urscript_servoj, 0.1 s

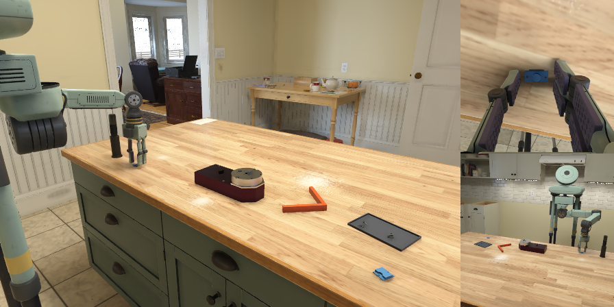R joints -85 95 94 105 85 87 -38, 629 261 789, -5 -1 -100, 31 -95 0, 42. Torso joints 619. Base. Camera 4 -860 1222, 69 65 -32, 68 -73 -1
servoj([-1.4848, 1.6514, 1.6409, 1.8408, 1.4800, 1.5245, -0.6621])
rq_move(166)
set_torso([0.619])
set_base([0.000, 0.000, 0.0000])

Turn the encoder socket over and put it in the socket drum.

servoj([-1.4842, 1.6427, 1.6531, 1.8416, 1.4928, 1.5142, -0.6629])
